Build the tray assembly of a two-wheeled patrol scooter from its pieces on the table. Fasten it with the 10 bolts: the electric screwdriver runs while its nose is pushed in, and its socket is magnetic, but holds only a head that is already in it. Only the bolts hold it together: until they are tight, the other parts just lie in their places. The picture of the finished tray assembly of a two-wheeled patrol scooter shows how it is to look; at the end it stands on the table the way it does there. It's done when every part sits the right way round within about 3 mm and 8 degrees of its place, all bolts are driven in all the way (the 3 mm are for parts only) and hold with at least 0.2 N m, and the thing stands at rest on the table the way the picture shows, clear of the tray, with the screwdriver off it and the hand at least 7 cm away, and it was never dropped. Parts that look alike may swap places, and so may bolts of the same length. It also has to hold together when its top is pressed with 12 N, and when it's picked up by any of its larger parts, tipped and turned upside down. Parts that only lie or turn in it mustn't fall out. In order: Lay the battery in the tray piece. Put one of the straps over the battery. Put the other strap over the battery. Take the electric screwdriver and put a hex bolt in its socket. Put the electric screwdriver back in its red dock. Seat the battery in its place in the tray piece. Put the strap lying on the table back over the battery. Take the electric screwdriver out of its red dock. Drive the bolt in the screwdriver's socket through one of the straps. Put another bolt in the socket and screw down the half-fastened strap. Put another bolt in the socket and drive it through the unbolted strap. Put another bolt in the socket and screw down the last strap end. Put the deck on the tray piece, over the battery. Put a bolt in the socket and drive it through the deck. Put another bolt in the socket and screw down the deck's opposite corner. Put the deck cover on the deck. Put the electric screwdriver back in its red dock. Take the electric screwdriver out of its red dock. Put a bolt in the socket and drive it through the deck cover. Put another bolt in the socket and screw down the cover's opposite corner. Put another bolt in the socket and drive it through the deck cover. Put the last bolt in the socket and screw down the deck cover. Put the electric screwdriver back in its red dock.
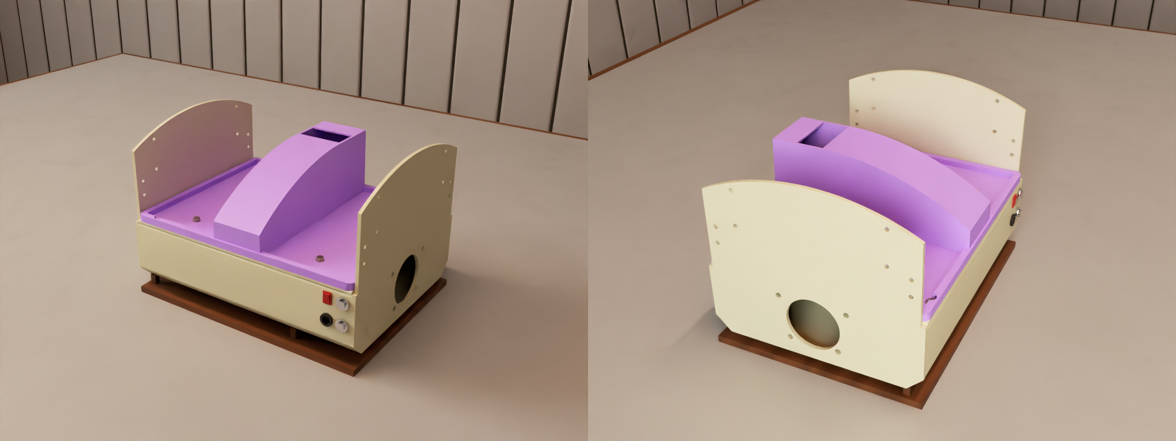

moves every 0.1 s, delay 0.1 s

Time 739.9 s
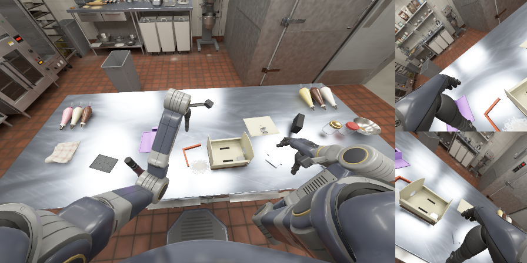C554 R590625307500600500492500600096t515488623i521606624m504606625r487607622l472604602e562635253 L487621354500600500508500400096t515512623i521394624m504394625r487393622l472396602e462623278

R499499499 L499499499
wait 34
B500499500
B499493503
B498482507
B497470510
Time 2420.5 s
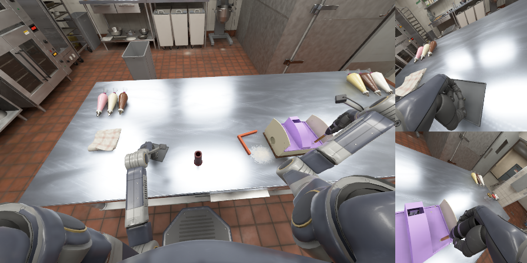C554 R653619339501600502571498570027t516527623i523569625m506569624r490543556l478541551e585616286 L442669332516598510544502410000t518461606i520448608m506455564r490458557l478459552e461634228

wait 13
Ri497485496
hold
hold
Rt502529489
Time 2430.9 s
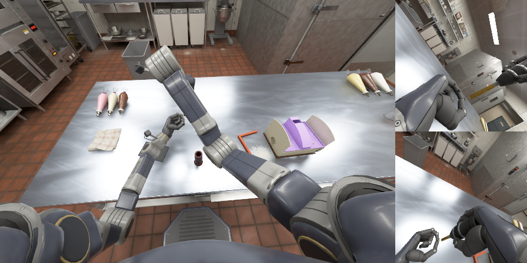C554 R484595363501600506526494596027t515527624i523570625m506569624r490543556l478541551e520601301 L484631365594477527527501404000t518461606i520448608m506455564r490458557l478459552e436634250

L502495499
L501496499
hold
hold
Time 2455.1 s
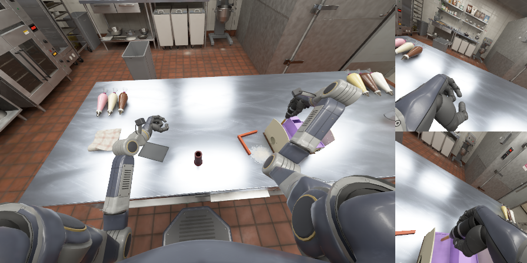C554 R616619365500600504526496596027t516527624i524569625m506569624r490543556l478541551e574617291 L463630355576549543549500413004t517467607i518440608m506457574r490459566l478461559e436635237

R499501498
hold
hold
Rt503529489
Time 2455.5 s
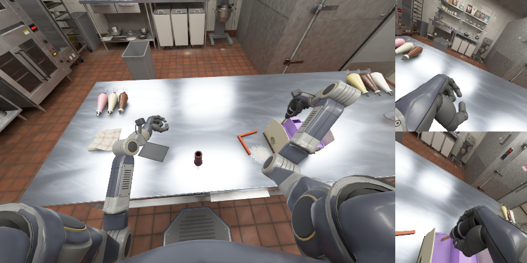C554 R616620365501600505526495596027t516527624i524569625m506569624r490543556l478541551e574618291 L463630355576549543549500413004t517467607i518440608m506457574r490459566l478461559e437635237

L500499499
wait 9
Rt504529489
hold
hold
hold
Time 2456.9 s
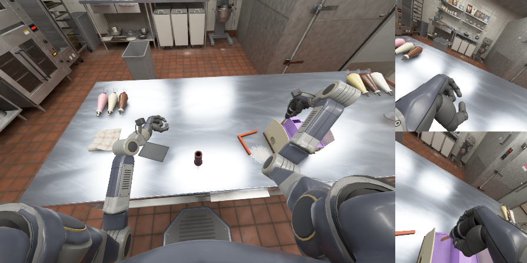C554 R616620365501600505526495596027t517527624i524569625m506568624r490543556l478541551e574618291 L463630355576549543549500413004t517467607i518440608m506457574r490459566l478461559e436635237

Rt502529489
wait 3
R499498499
R499496499
hold
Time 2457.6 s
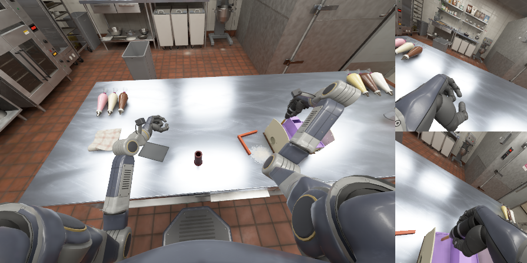C554 R616620365500600504526496596027t517527624i524569625m506568624r490543556l478541551e574617291 L463630355576549543549500413004t517467607i518440608m506457574r490459566l478461559e436635237

Ri498486496
R500497498
R500499498
R500501499
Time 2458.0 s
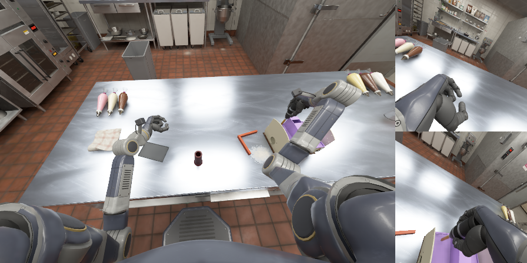C554 R616620365500600504526496596027t517527624i523569625m506568624r490543556l478541551e574617291 L463630355576549543549500413004t517467607i518440608m506457574r490459566l478461559e436635237

R499501499
R499501499
hold
hold
Rt501529489
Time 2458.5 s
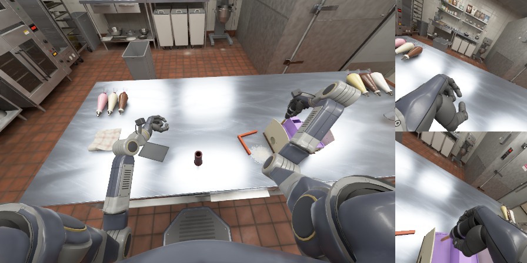C554 R616620365501600505526495596027t517527624i523569625m506568624r490543556l478541551e574618291 L463630355576549543549500413004t517467607i518440608m506457574r490459566l478461559e436635237

hold
hold
hold
hold
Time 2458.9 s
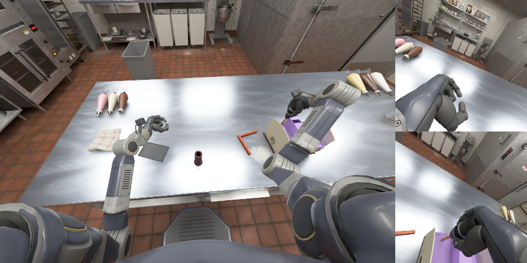C554 R616620365501600505526495596027t516527624i523569625m506569624r490543556l478541551e574618291 L463630355576549543549500413004t517467607i518440608m506457574r490459566l478461559e436635237

Rt503529489
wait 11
R499501497
R499500496
R498500496
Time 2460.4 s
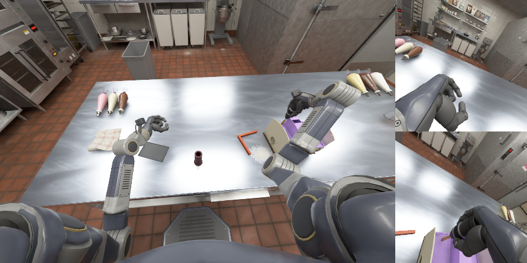C554 R616620364501600504526496596027t516527624i523569625m506569624r490543556l478541551e574618291 L463630355576549543549500413004t517467607i518440608m506457574r490459566l478461559e436635237

R498500496
R498497497
R498496497
hold
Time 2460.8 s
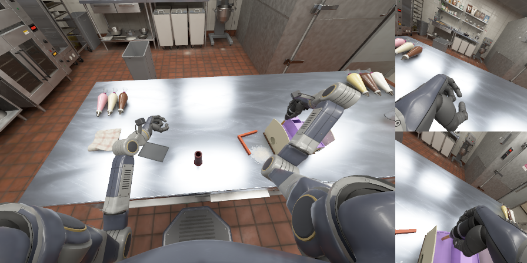C554 R616620363501600505526495596027t516527624i523569625m506569624r490543556l478541551e573619290 L463630355576549543549500413004t517467607i518440608m506457574r490459566l478461559e436635237

R499497499
hold
R500498500
R501499500
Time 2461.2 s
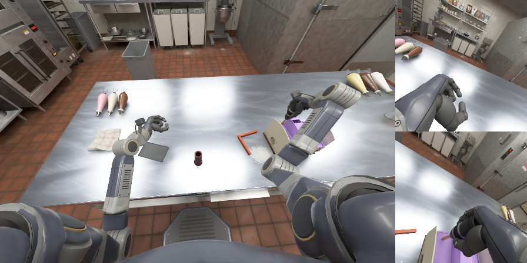C554 R616620364501600505526495596027t516527624i523569625m506569624r490543556l478541551e573618290 L463630355576549543549500413004t517467607i518440608m506457574r490459566l478461559e436635237

R501499501
Rm500487495
hold
hold
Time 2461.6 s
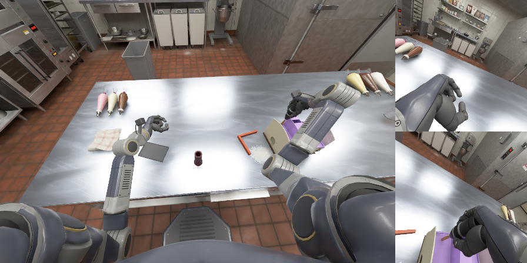C554 R616620364500600504526496596027t516527624i523569625m506569624r490543556l478541551e573618290 L463630355576549543549500413004t517467607i518440608m506457574r490459566l478461559e436635237

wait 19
Rt503529489
R499500499
R499505500
R499507499
R499508498
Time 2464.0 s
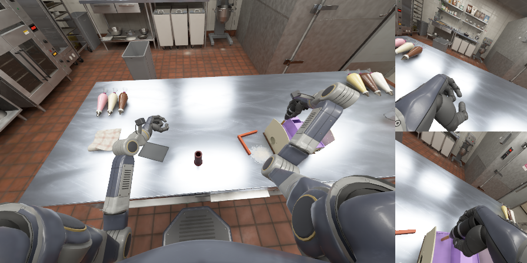C554 R616621365501600505526495596027t516527624i523569625m506569624r490543556l478541551e573619290 L463630355576549543549500413004t517467607i518440608m506457574r490459566l478461559e436635237

R500508499
hold
R499507499t504529489
hold
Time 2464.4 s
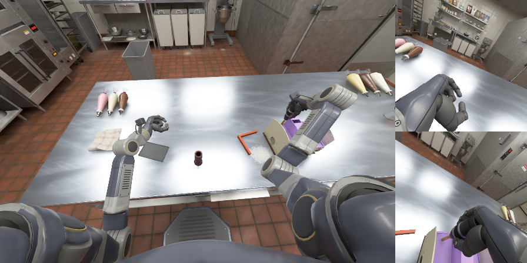C554 R616622365501600505526495596027t516527624i523569625m506569624r490543556l478541551e573619290 L463630355576549543549500413004t517467607i518440608m506457574r490459566l478461559e437635237

R499507498
hold
R500508498
hold
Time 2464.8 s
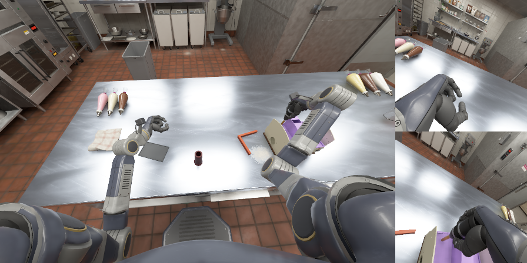C554 R616622365501600505526494596027t516527624i523569625m506569624r490543556l478541551e573619290 L463630355576549543549500413004t517467607i518440608m506456574r490459566l478461559e437635237

Rt503529489
hold
R499508499
hold
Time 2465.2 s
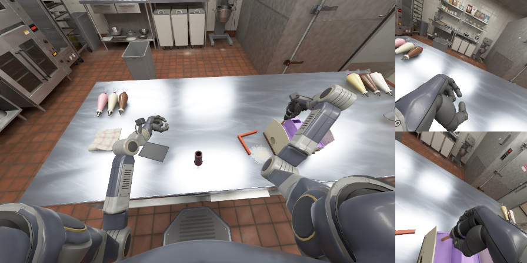C554 R617623365501600506526494596027t517527624i523569625m506569624r490543556l478541551e573619290 L463630355576549543549500413004t517467607i518440608m506457574r490459566l478461559e437635237

hold
R500508498
hold
R500509498
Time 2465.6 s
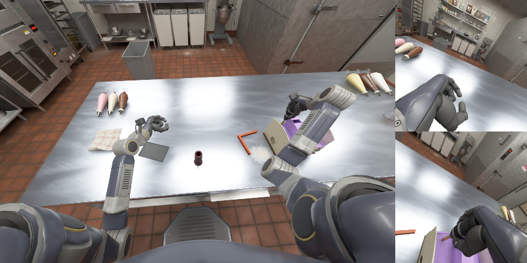C554 R617623365501600505526494596027t517527624i523569625m506569624r490543556l478541551e573619290 L463630355576549543549500413004t517467607i518440608m506457574r490459566l478461559e437635237

Rt502529489
hold
hold
hold
